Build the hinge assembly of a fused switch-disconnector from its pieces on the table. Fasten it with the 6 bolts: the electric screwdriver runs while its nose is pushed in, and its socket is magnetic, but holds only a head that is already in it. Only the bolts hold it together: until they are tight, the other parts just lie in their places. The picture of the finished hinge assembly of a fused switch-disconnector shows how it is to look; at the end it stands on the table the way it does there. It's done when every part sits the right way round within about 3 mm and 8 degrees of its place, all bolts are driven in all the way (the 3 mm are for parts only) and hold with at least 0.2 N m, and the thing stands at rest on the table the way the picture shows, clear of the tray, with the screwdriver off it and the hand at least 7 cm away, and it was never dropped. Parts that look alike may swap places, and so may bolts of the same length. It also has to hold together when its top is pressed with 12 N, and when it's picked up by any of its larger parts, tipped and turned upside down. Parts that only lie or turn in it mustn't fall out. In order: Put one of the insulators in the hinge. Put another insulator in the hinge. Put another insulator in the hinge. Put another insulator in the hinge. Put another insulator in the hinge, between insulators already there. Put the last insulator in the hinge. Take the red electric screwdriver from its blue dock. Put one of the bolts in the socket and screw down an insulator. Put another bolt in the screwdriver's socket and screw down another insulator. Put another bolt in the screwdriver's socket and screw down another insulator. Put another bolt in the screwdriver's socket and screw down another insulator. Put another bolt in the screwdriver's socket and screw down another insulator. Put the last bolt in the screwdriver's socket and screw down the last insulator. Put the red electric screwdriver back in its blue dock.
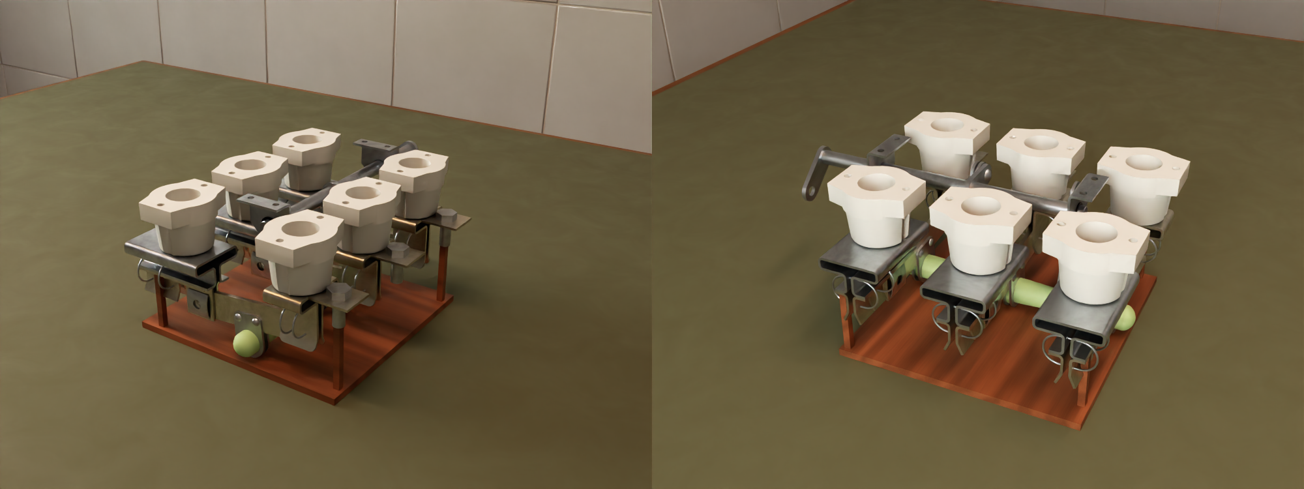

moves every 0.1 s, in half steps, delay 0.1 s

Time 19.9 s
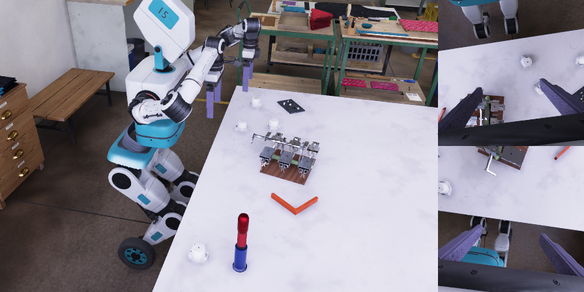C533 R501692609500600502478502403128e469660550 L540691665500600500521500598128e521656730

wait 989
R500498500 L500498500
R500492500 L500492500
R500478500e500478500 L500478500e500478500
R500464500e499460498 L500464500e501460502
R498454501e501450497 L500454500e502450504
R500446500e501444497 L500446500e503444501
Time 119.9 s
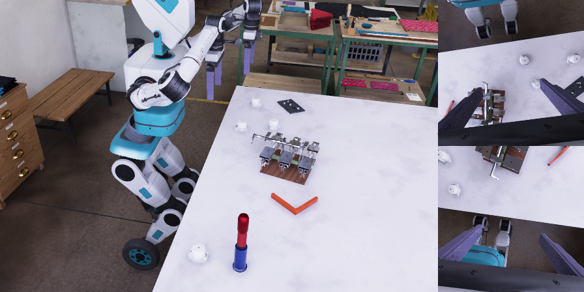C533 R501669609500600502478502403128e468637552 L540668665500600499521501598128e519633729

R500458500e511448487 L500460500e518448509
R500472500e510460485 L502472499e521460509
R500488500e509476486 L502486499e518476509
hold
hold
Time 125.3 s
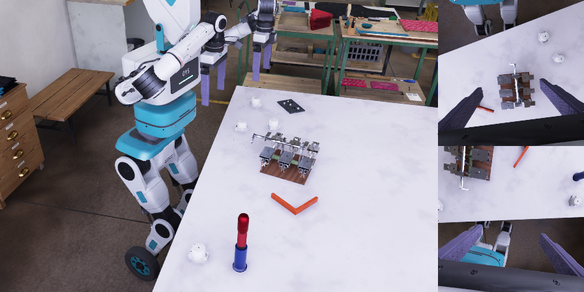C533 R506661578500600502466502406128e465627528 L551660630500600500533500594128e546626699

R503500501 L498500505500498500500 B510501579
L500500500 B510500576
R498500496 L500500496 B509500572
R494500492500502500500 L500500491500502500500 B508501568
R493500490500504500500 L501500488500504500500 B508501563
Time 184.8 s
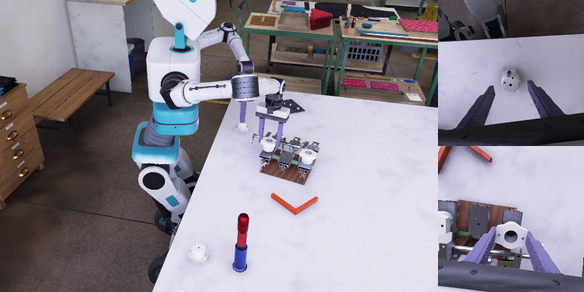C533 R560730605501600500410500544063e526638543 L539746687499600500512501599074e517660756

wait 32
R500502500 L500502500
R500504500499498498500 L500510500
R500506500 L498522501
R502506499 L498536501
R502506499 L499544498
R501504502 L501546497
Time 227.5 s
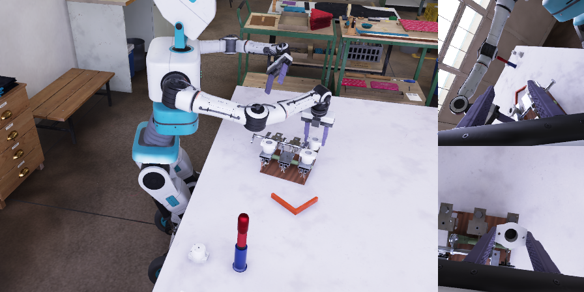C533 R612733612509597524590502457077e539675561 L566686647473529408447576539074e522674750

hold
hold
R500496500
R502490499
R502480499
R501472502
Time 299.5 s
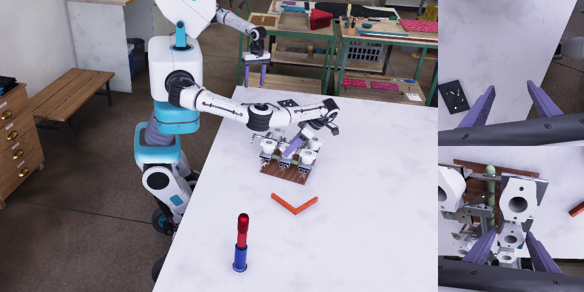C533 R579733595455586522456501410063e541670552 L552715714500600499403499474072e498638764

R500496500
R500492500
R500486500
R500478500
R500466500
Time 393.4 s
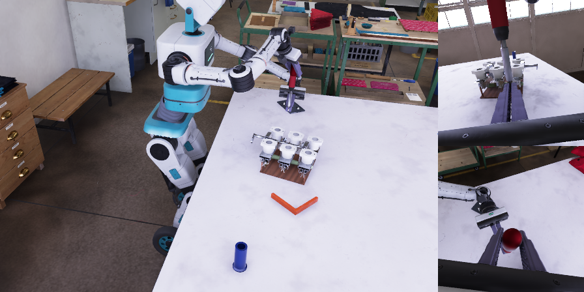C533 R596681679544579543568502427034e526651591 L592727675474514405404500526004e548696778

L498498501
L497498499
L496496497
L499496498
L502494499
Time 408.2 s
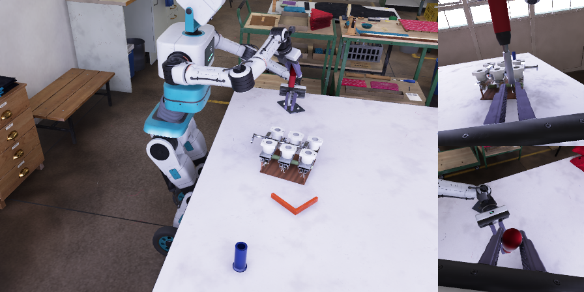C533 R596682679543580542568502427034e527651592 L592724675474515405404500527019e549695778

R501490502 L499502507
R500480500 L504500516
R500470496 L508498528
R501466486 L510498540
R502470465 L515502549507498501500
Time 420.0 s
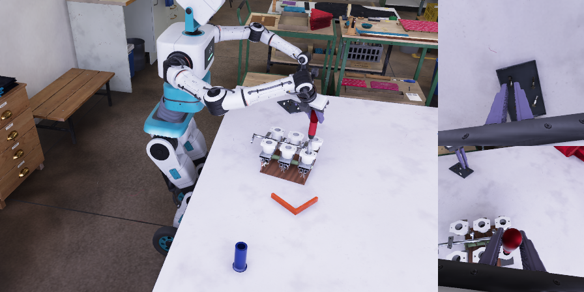C533 R603691590539579547575501434034e505662567 L619756746500600500404500473015e556666779

hold
R501498502
hold
R501500502
R498500501
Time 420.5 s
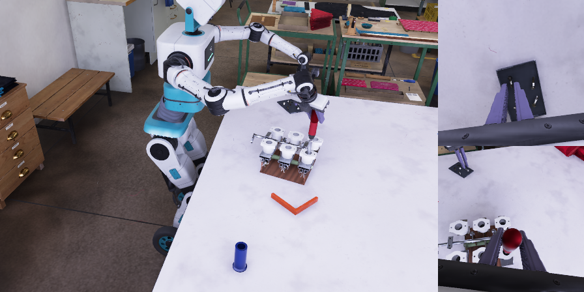C533 R603691590539579547575501434034e505662567 L619756746500600500404500473015e556666779

R497498499
hold
R499498498 L500500500
R501498497
R502498499
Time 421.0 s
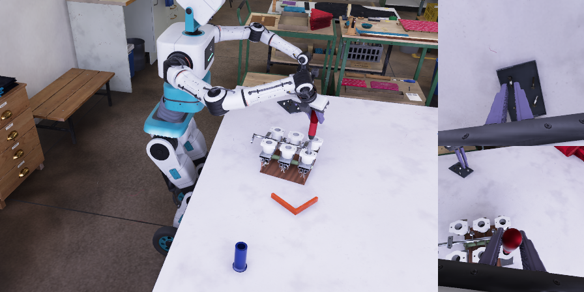C533 R603692589539579547575502434034e505662567 L619756746500600500404500473015e556666779

R499498503
hold
R500500500
hold
R500500500
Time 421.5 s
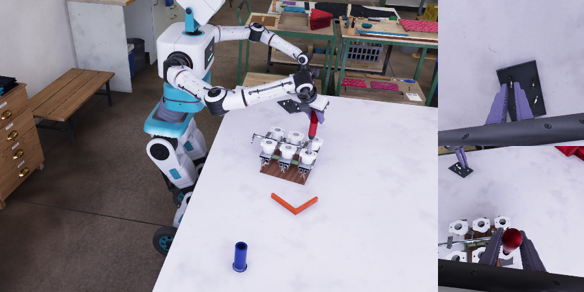C533 R603692590539579547575501434034e505662567 L619756746500600500404500473015e556666779

hold
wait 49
R498500501
R498506501
R498512501
R500514500
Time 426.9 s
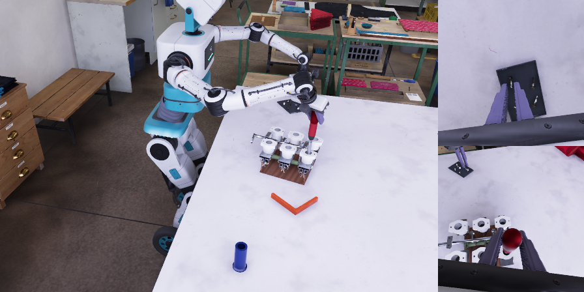C533 R603693590539579547575501434034e504663567 L619756746500600500404500473015e556666779

R499512498
R499512498
R498510501
R500516500
R500518500
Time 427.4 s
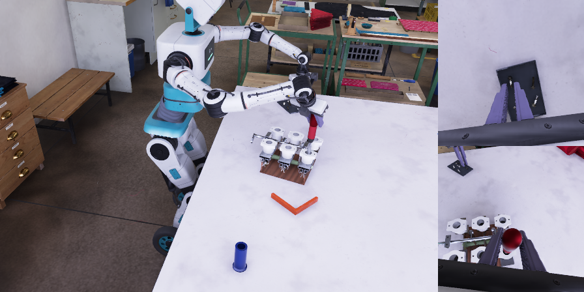C533 R603696590540579547575501434034e504664566 L619756746500600500404500473015e556666779

R500518500
L502504499
L502512499
R502516499 L501520497
L501524497499500498500
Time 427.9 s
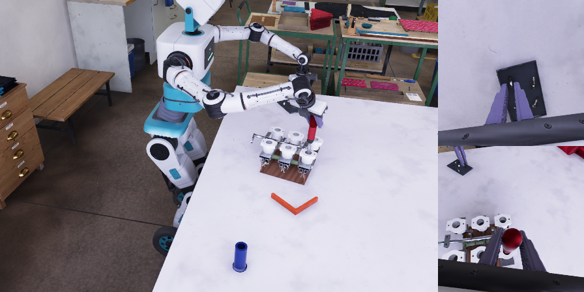C533 R603696590540579547575501434034e503665566 L619757746500600500404500473015e556667778

R501516502 L502524499
R501516502 L500520500
L500512500
R502516499
L500504500500500500485
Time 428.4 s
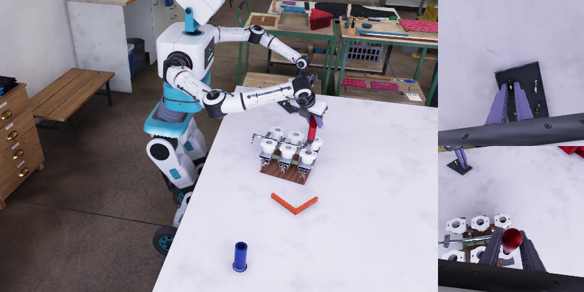C533 R603697590540579547575501434034e503665566 L619762745501600499404501473015e556669778

hold
R501516502
hold
hold
hold
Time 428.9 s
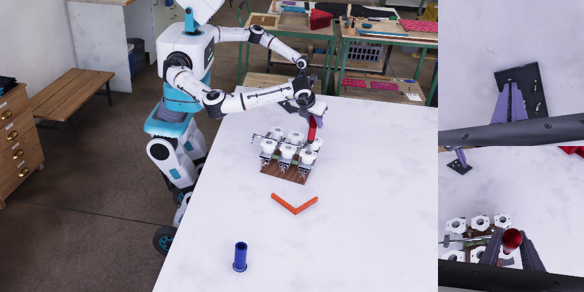C533 R603697590540579547575501434034e503665566 L619762745501600499404501473004e556669778

hold
R502516499
hold
hold
hold
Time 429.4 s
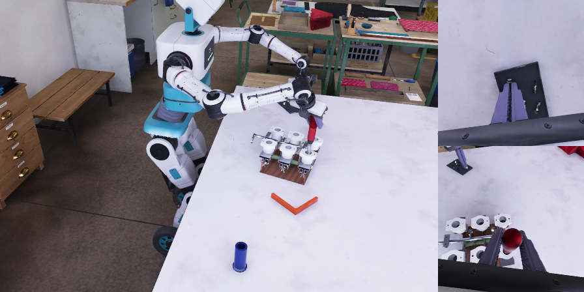C533 R603697590540579547575501434034e503665566 L619762745501600499404501473004e556669778

hold
R500516500
hold
hold
hold
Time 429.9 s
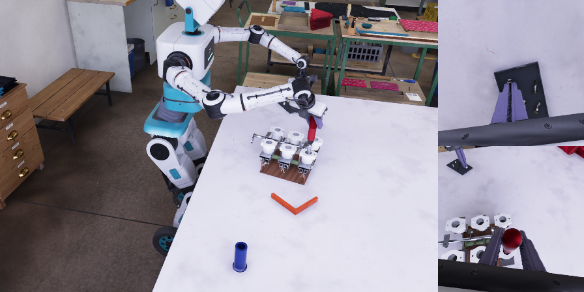C533 R603697590540579547575501434034e503665566 L619762745501600499404501473004e556669778

R503516501
hold
hold
R500516500
hold
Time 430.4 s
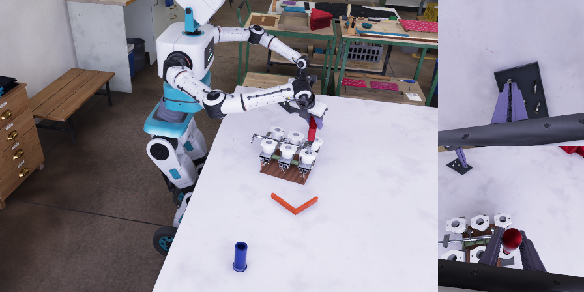C533 R603698590540579547575501434034e503665566 L619762745501600499404501473004e556669778

hold
hold
hold
hold
hold
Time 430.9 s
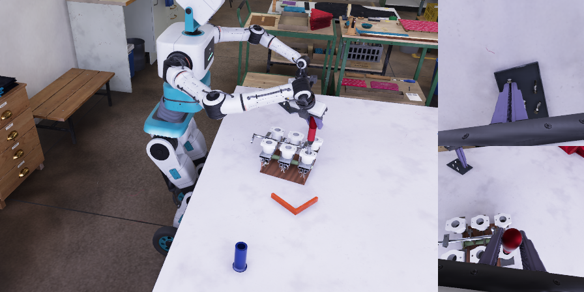C533 R603698590540579547575501434034e503665566 L619762745501600499404501473004e556669778

hold
hold
hold
hold
hold
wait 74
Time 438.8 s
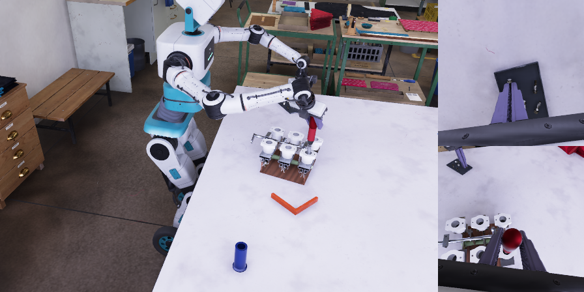C533 R603698590540579547575501434034e503665566 L619762745501600499404501473004e556669778

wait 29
R500512500 L503500501
R500506500 L503494501
R500496500 L502484499
R500482500e503484501 L498474496
R500466500 L497470490496500500500
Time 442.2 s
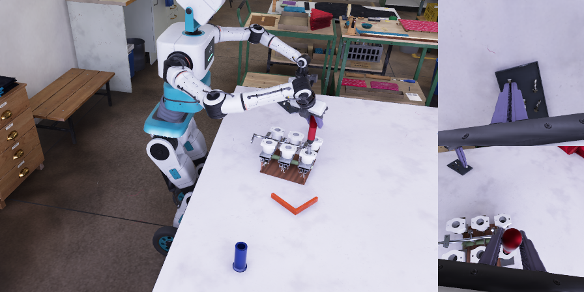C533 R603697590539579547575501434034e503664566 L619759745501600499404501473004e556667779

R499442503 L492468481490500498500
R499442514 L487470471484500495500
R500450525 L486472460477502494500
R497462547500502500500 L482476449470502495500e480494540
R495474568e497492499 L476482438465500494500
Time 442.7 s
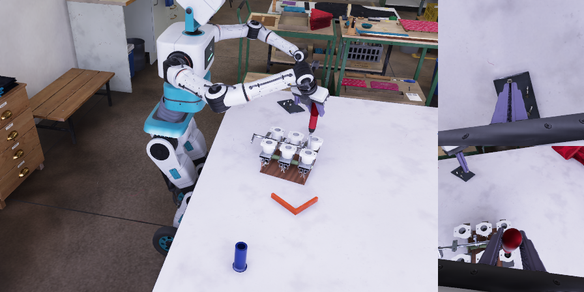C533 R603683595540579546575501434034e506659568 L616751736505598482403500474004e552664788

R493488585500502500500 L473482431461500491500
R491492595 L472480426459502490500
R489502599500502500500 L472486426457502491500
R491498599502502499500e511498508 L475484427457502491500
R491498599502502499500 L472482429456502489500
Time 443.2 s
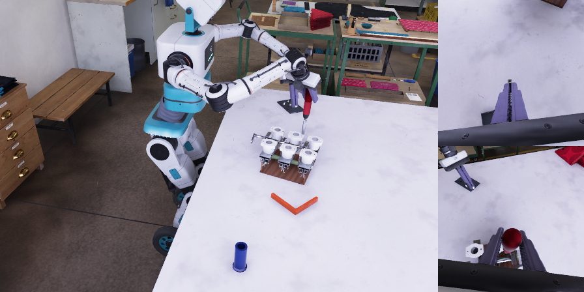C533 R600682621541579545573501432034e507659569 L609746716513584447403499475004e545668798

R493498599500502500500 L472480429456502489500
R492498601500502500500 L472480429459502490500
R491498599e529488525 L470480430459502490500
R491498598503504501500 L471478432458500488500
R491496599 L472478434458500488500
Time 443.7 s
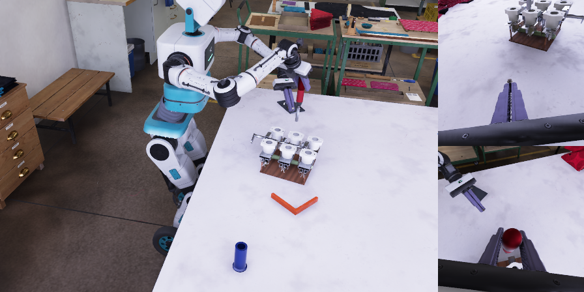C533 R598682648543579544571501430034e514656575 L601740696519555419403500476004e538680802

R491498599500502500500 L472478434459502490500
R492498597500502500500e538482546 L472478434459502490500
R493498590500502500500 L475478443463500490500
R494496578500502500500 L477478453469500492500
R495496559 L483476464475500495500
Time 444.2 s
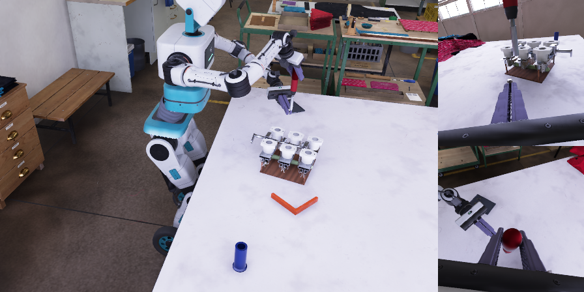C533 R596682673543579543569501428034e524653588 L594734680522522405403500477004e531700799

R497498538502502499500 L488480473482500496500
R499498519 L491482482489502497500
L494484489492502497500
R498498501 L497486495
L499490498
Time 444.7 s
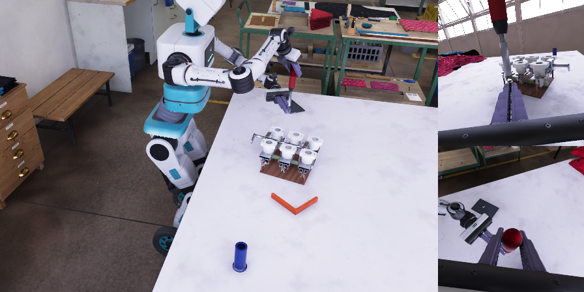C533 R596682679544579543569501427034e526652591 L592729675522511403402500478004e529706796

hold
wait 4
L500498500
hold
hold
hold
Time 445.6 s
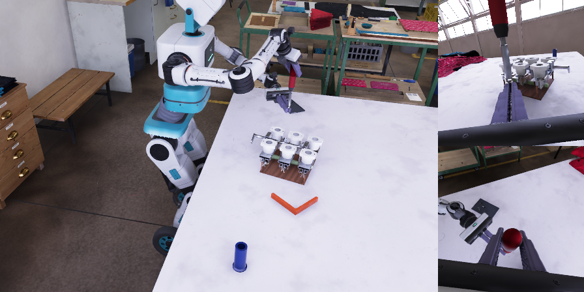C533 R596682679544579543569501427034e526652591 L592729675522511403402500478004e529706796

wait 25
L500498500501500502500
L502494499
L502492499
L499492498
L500494500
L502496499
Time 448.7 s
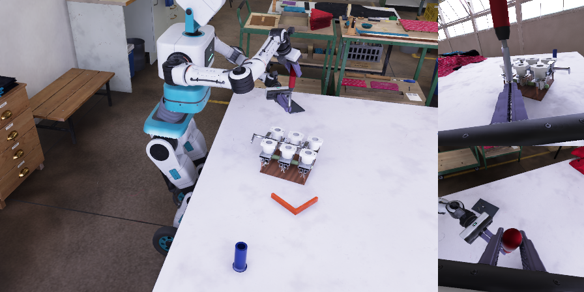C533 R596682679544579543569501427034e526652591 L592727675522512403402499478004e530704797

L500496500
L498496501
hold
L497496499
L498496496
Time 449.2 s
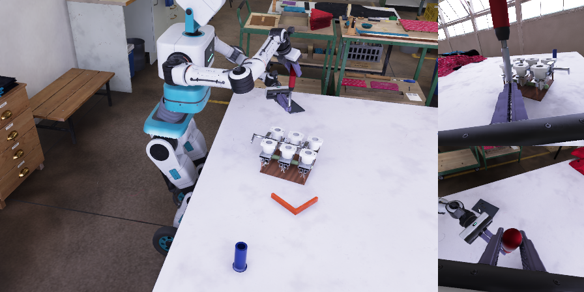C533 R596681679544579543569501427034e526652591 L592727675522512403402499478004e530704797

L501496497
L502494499
L501492502
hold
L500490500
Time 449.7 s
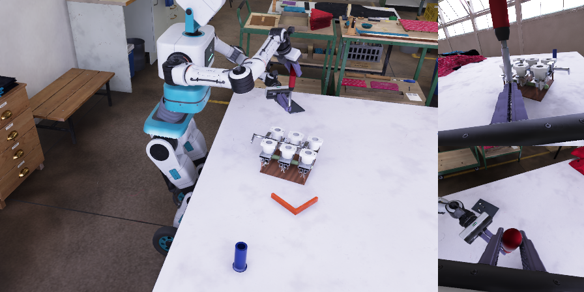C533 R596681679544579543569501427034e526652591 L592727675522512403402499478004e530704797

hold
L500492500
L500494500
hold
L500500500
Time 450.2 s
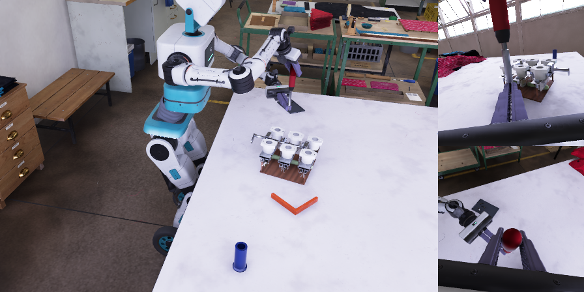C533 R596681679544579543569501427034e526652591 L592726675522512403402499478004e530703797

L500502500
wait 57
L500500500500500500515
hold
hold
hold
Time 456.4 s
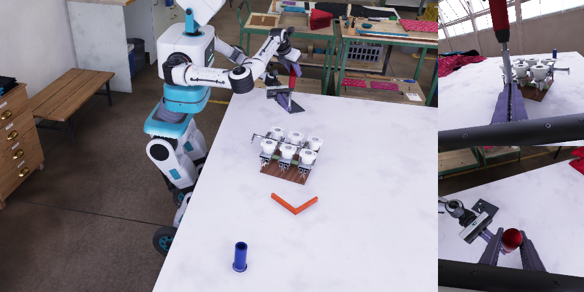C533 R596682679544579543569501427034e526652591 L592726675522512403402500478004e530704797

hold
hold
R500494500 L498502501
R500490500 L497500506
R500484500 L496498514
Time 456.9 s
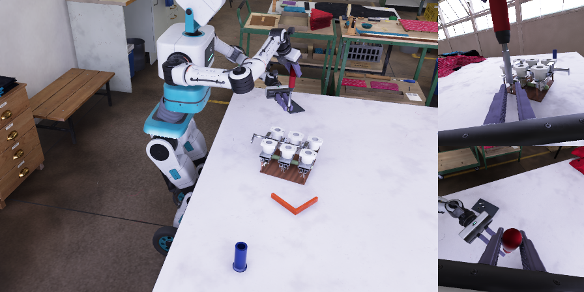C533 R596681679544579543569501427034e526652591 L592726675522512403402499478019e530704797

R498476496 L493496526
R497470490 L491496539502500499500
R495470473 L493500551507500501500
R492476455500498500500e478490471 L500508559514500504503
R490488430500496500500 L508520566526500507500
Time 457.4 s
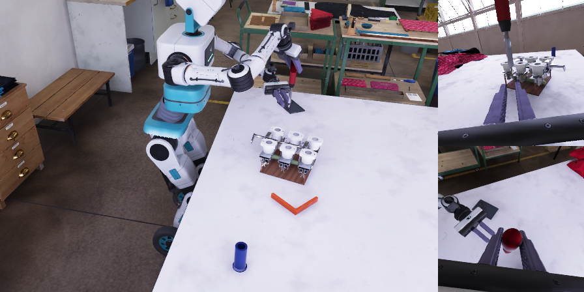C533 R595675673544579543569501428034e524649588 L591726687522518404403499478019e526698805

R486500414 L513530572537500510494
R485504406500498500500 L521538579544500511500
R483506403500496500500 L527544585551498511489e520422512
R484506402498496501500 L529544589554498512500
R485508404498496501500 L529542589554498512490
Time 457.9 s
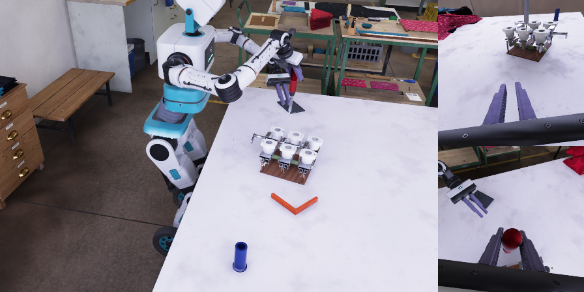C533 R591676648542579545572501430034e511654573 L596736709519557420403499476011e529678811

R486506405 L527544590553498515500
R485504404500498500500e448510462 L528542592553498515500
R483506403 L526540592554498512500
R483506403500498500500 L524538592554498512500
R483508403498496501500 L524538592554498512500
